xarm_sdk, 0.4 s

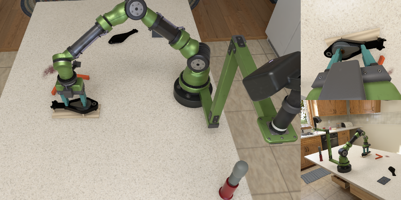R 501 61 61, 1 0 -100, 100 -9 1, 62. Camera 249 765 891, -5 -64 -77, -100 8 0
arm.set_servo_cartesian([501.4, 61.1, 60.9, 179.7, 0.1, 84.9])
arm.set_gripper_position(560)

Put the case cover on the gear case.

arm.set_servo_cartesian([500.4, 61.2, 70.9, 179.8, 0.1, 84.9])
arm.set_gripper_position(615)
